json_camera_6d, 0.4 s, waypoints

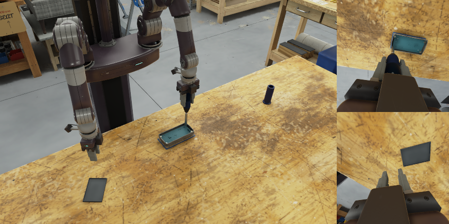R -307 179 1174, 0 76 65, -8 65 -75, 30. L 89 -48 1335, 0 77 64, -85 35 -41, 37. Base. Camera 1767, 0 -76 -65
{"right": {"position": [-0.307, 0.179, 1.174], "rotation": [0.997, 0.052, -0.061, -0.080, 0.653, -0.753], "gripper": 0.030}, "left": {"position": [0.089, -0.048, 1.335], "rotation": [0.534, 0.542, -0.649, -0.846, 0.346, -0.406], "gripper": 0.037}, "base": [0.000, 0.000, 0.000]}

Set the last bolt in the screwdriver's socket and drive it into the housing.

{"right": {"position": [-0.308, 0.179, 1.173], "rotation": [0.997, 0.053, -0.061, -0.080, 0.653, -0.753], "gripper": 0.030}, "left": {"position": [0.089, -0.041, 1.341], "rotation": [0.531, 0.548, -0.647, -0.848, 0.341, -0.407], "gripper": 0.027}, "base": [0.000, -0.001, 0.000]}
